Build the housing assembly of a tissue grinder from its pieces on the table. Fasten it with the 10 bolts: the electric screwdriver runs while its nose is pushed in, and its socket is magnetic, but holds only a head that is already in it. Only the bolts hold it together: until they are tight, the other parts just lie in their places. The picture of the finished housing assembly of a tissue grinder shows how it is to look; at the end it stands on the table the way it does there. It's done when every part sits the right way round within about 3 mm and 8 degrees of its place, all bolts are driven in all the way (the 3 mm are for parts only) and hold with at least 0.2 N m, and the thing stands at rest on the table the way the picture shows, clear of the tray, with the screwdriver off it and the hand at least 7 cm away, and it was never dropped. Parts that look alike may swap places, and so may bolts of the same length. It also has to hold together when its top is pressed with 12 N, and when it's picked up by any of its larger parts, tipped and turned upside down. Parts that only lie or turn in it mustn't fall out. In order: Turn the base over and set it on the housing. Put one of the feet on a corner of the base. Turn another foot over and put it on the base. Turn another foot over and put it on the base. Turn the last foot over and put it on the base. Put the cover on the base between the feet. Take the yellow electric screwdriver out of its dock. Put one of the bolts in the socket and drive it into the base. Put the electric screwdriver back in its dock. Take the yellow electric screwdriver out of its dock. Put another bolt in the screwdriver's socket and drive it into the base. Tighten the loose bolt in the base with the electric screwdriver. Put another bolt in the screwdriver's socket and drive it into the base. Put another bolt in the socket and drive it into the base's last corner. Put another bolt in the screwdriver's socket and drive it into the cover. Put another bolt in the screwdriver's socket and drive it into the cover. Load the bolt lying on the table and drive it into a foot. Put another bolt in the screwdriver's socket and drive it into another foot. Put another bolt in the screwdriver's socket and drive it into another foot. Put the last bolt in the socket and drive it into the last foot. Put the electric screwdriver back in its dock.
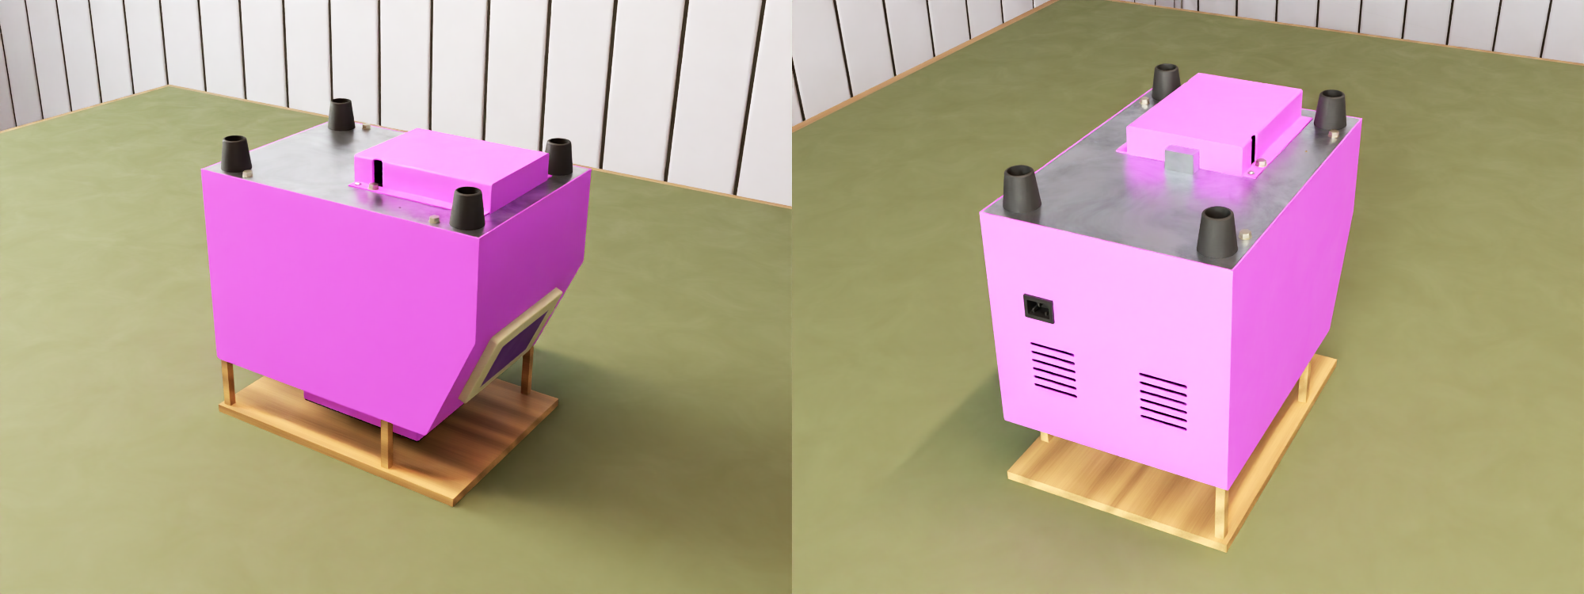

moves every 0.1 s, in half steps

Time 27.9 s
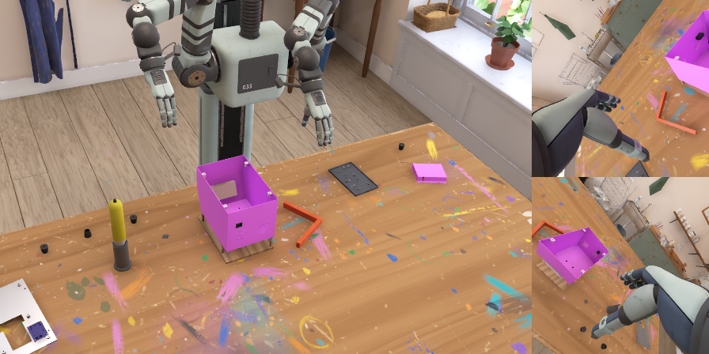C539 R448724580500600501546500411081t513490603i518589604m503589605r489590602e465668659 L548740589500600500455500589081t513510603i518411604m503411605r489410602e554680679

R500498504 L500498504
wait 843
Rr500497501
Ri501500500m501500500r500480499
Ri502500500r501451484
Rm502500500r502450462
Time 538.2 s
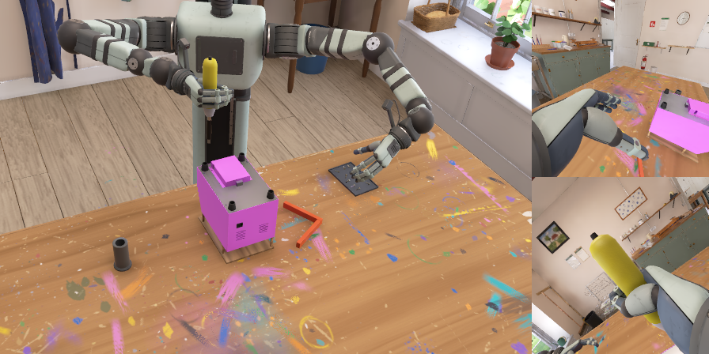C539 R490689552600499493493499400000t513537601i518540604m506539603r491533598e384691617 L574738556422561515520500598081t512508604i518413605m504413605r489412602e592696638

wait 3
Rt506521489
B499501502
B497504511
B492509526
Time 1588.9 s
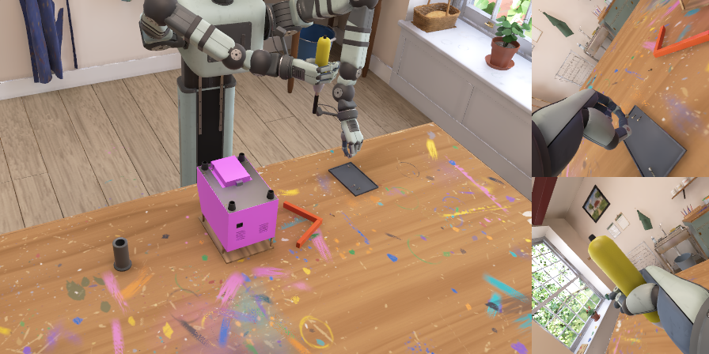C539 R558689595593495536536499407000t512546597i518539604m504534601r490535600e442666616 L583785626502600494465506593000t515465590i516455591m506462552r492464547e583674680

L493490493499514506500
L493490491497510510500
L493486489496504515500
L493484489494498517500
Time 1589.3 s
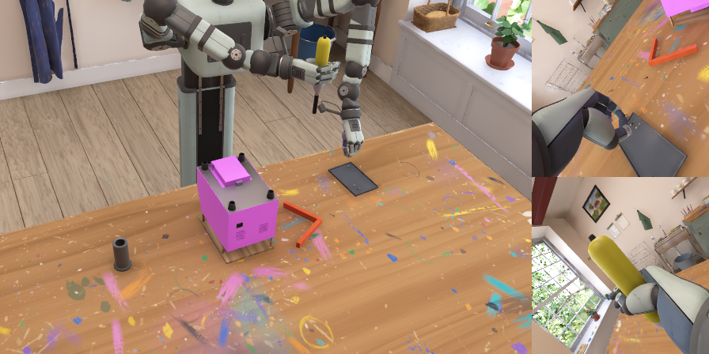C539 R558689595593495536535499407000t512546597i518539604m504534601r490535600e442666616 L582783623494600492471506596000t515465590i516455591m506462552r492464547e585674683

L493484487494496519500
L493484487494496519500
L491486487494496519500
L491486489494498519500
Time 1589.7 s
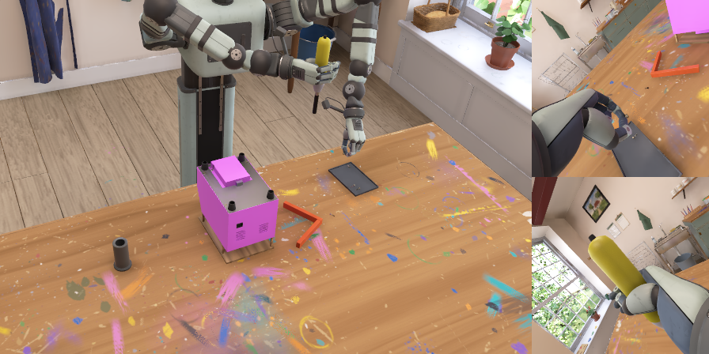C539 R558689595593495536536499407000t512546597i518539604m504534601r490535600e442666616 L580780621482598488468506595000t515465590i516455591m506462552r492464547e587675687

L491486489494498519500
L493486489494496519500
L493486489494496519500
L493486489494496519500
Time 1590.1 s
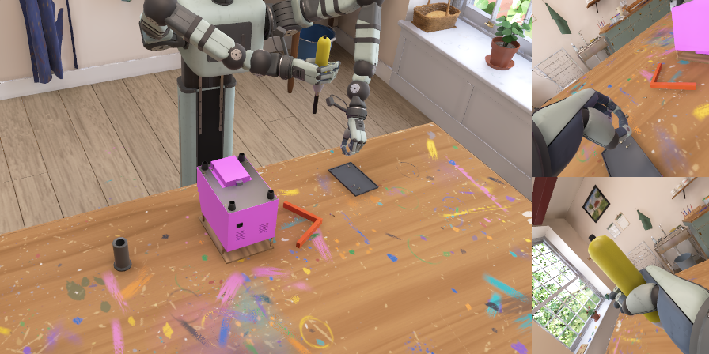C539 R558689595593495536535499407000t512546597i518539604m504534601r490535600e442666616 L579778618469594484465505594000t515465590i516455591m506462552r492464547e590677690

L491486489494496519500
L491486489494496517500
L493486489494496517500
L491488489494498517500
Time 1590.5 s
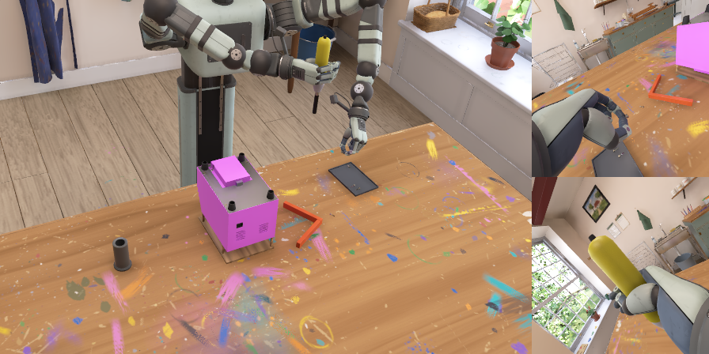C539 R558689595593495536535499407000t512546597i518539604m504534601r490535600e442666616 L577775614456587478462504592000t515465590i516455591m506462552r492464547e592680692

L491488489494498517500
L493488489494496519500
L491486489492496519500
L491486489492496517500
